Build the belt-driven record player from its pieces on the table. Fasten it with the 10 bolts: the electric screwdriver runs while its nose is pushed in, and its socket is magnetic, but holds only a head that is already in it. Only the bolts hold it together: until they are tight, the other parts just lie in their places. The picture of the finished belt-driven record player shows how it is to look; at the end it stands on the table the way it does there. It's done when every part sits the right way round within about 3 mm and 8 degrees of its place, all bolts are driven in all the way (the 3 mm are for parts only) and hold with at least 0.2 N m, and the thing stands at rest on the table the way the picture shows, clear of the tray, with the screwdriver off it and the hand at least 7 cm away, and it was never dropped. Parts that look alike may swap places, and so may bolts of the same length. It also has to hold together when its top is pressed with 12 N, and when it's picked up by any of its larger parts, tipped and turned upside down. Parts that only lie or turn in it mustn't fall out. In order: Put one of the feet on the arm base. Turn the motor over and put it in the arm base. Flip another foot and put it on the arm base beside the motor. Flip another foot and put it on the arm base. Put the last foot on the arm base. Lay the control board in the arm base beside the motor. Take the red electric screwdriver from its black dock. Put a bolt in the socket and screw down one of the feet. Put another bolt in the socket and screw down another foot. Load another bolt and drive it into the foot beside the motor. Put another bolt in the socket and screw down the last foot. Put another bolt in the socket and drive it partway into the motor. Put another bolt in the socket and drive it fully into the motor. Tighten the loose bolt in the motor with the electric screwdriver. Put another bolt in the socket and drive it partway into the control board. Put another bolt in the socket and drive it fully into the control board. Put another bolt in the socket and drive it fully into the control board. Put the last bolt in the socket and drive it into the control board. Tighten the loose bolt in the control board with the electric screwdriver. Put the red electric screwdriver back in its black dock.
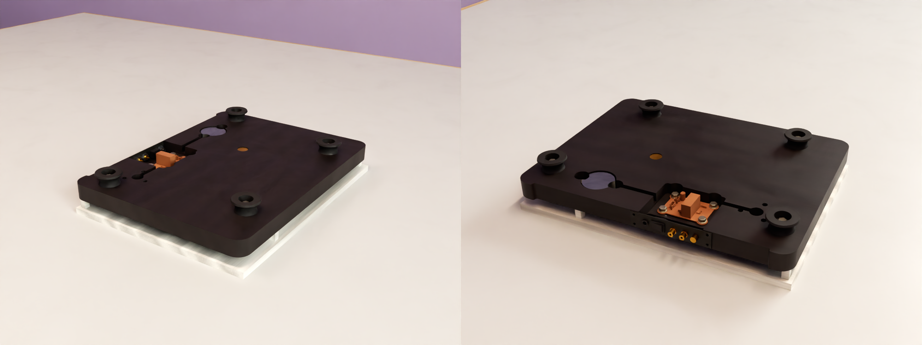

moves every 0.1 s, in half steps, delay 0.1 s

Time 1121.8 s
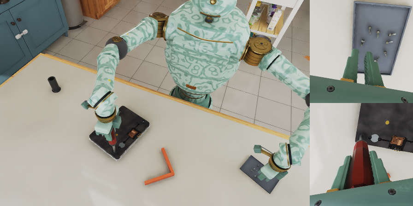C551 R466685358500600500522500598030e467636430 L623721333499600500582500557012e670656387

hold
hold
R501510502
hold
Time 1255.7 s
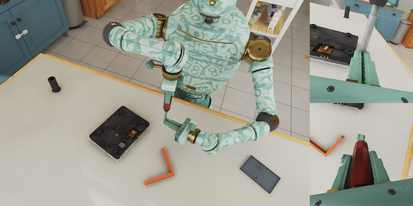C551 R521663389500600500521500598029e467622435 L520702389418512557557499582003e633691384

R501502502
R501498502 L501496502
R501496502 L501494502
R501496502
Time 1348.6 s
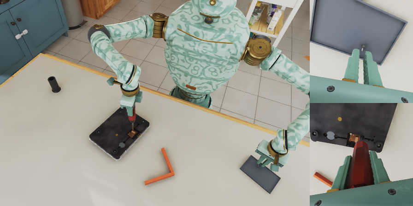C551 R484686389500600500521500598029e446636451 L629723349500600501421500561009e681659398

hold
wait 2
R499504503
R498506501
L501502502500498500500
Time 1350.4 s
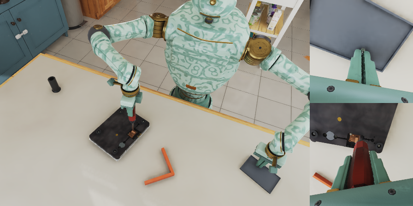C551 R484687389500600500521500598029e446636451 L629728349500600501418500558002e680660398

hold
hold
L500500500500500500496
hold
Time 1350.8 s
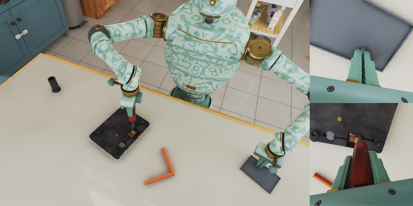C551 R484687389500600500521500598029e446636451 L629728349500600501418500558002e680660398

hold
R498508501 L500500500500500500509
hold
hold
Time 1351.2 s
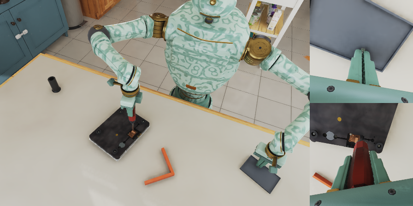C551 R484687389500600500521500598029e446637451 L629728349500600501418500558002e680660398

hold
R501508502
L500500500500500500509
R500508500
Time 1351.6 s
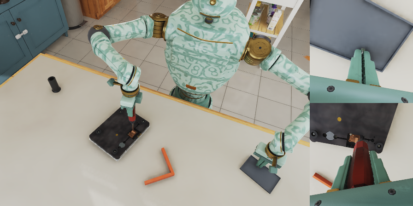C551 R484687389500600500521500598029e446637451 L629728349500600501418500558002e680660398

hold
hold
R499508503
hold
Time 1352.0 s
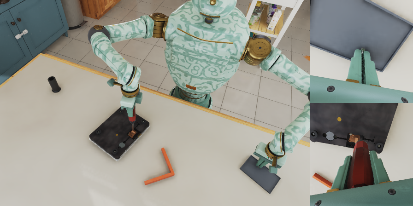C551 R484687389500600500521500598029e446637451 L629728349500600501418500558002e680660398

hold
R500508500
hold
hold
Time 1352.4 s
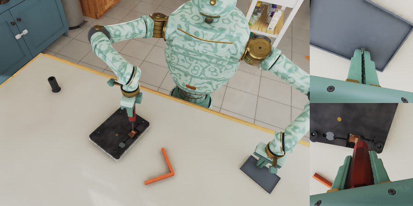C551 R484688389500600500521500598029e446637451 L629728349500600501418500558002e680660398

hold
hold
R498508501
hold
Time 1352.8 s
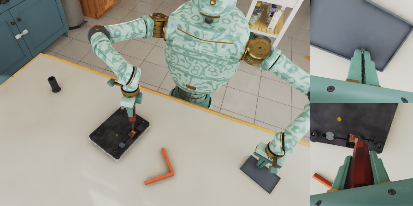C551 R484688389500600500521500598029e446637451 L629728349500600501418500558002e680660398

hold
R501508502
hold
hold
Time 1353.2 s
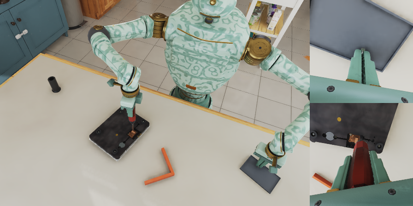C551 R484688389500600500521500598029e446637451 L629728349500600501418500558002e680660398

R498508501
hold
hold
hold
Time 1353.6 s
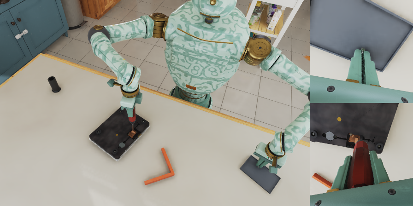C551 R484688389500600500521500598029e446637451 L629728349500600501418500558002e680660398

hold
hold
hold
hold
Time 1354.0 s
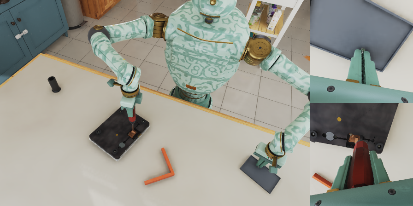C551 R484688389500600500521500598029e446637451 L629728349500600501418500558002e680660398

hold
hold
hold
hold
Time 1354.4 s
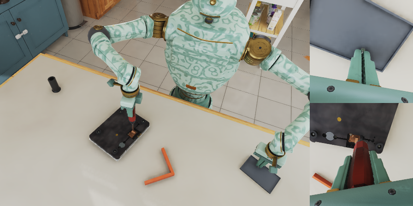C551 R484688389500600500521500598029e446637451 L629728349500600501418500558002e680660398

hold
hold
hold
hold
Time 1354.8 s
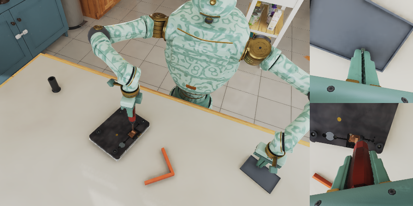C551 R484688389500600500521500598029e446637451 L629728349500600501418500558002e680660398

hold
hold
hold
hold
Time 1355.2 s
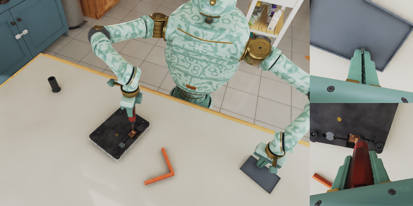C551 R484688389500600500521500598029e446637451 L629728349500600501418500558002e680660398

hold
hold
hold
hold
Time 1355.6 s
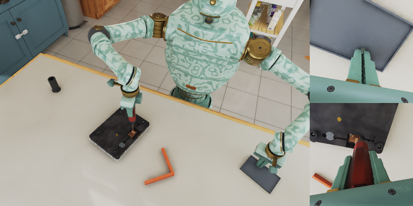C551 R484688389500600500521500598029e446637451 L629728349500600501418500558002e680660398

hold
hold
hold
hold
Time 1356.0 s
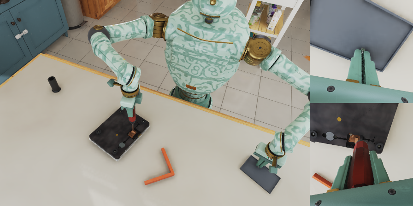C551 R484688389500600500521500598029e446637451 L629728349500600501418500558002e680660398

hold
hold
hold
hold
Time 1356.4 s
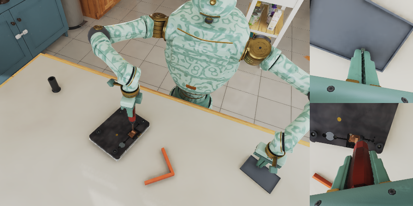C551 R484688389500600500521500598029e446637451 L629728349500600501418500558002e680660398

hold
hold
hold
hold
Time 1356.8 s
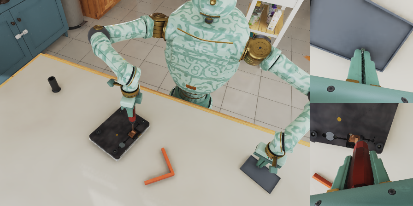C551 R484688389500600500521500598029e446637451 L629728349500600501418500558002e680660398

hold
hold
hold
hold
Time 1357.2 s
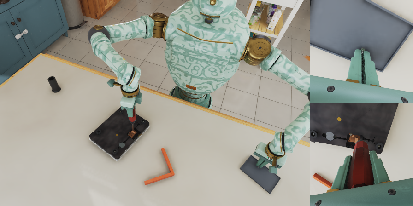C551 R484688389500600500521500598029e446637451 L629728349500600501418500558002e680660398

hold
hold
hold
hold
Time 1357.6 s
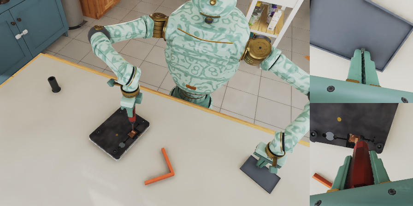C551 R484688389500600500521500598029e446637451 L629728349500600501418500558002e680660398

hold
hold
hold
hold
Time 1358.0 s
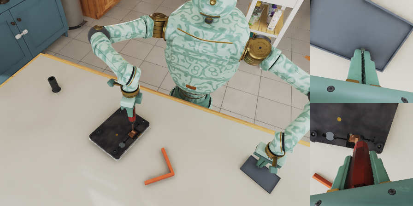C551 R484688389500600500521500598029e446637451 L629728349500600501418500558002e680660398

hold
hold
L498498501
L498486501
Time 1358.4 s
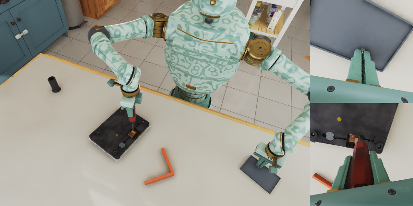C551 R484688389500600500521500598029e446637451 L629728350500600501418500558002e680660398

L496468500
L479450502501504502500
L460438508502510506500
L434448512505518511500
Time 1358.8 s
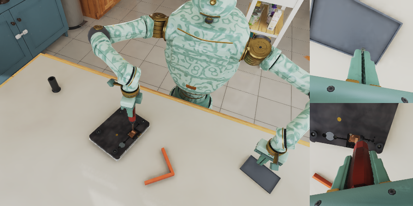C551 R484688389500600500521500598029e446637451 L623717351497600501421497562002e680658397

R501510502 L413466514506524515500
R500510500 L400482515505526517500
L394490516504528520500
L392494517502530521500
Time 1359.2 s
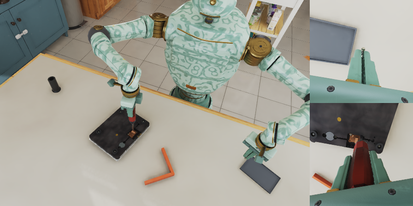C551 R484688389500600500521500598029e446637451 L604714354487599506434487574002e671662389

L392496517502530521500
L394496516500528522500
L394496516500528522500
L392496517498528522500
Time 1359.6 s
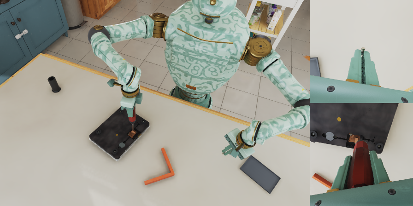C551 R484688389500600500521500598029e446637451 L581713357474596512455477586002e659667383

L391496513497528525500
L391496513497528525500
L393498514497526523500
L395498518495526524500
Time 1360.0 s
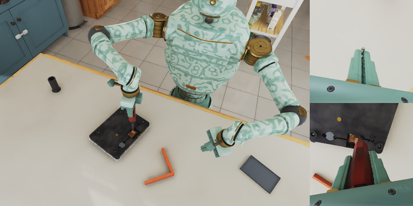C551 R484688389500600500521500598029e446637451 L557712361461590517479473594002e645672378

L394498520493526525500
L395498518493524525500
R499508503 L396500515493524525500
L393500514491524525500
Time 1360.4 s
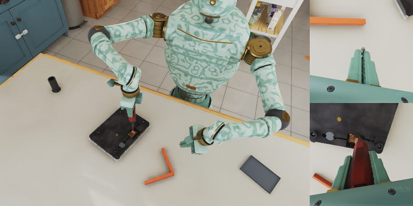C551 R484688389500600500521500598029e446637451 L531712365448582523505477597002e629677376

L392498512489522526500
L391498513489522526500
L391500513489522526500
L392502512487520527500
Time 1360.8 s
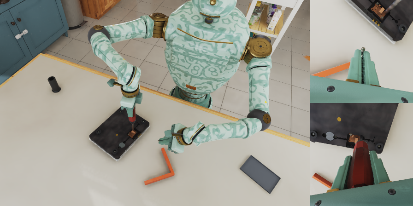C551 R484688389500600500521500598029e446637451 L507711368437573527526487596002e611680378

L397502512487518527500
L400506513488516524500
L401514513489512520500
L419530508492506512500
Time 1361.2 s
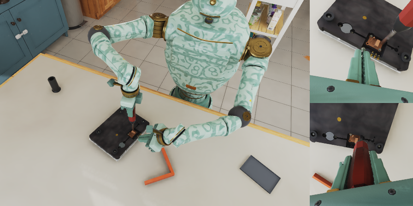C551 R484688389500600500521500598029e446637451 L488713371430565530538498593002e592680384

L443540504496502506500
L470536501
L488526498
L498516496
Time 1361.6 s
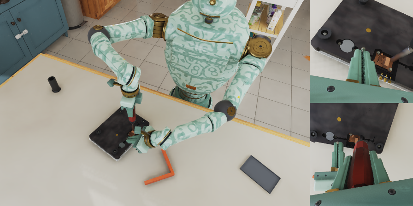C551 R484688389500600500521500598029e446637451 L480720372429564529539500592002e583680389

hold
L502508499
hold
hold
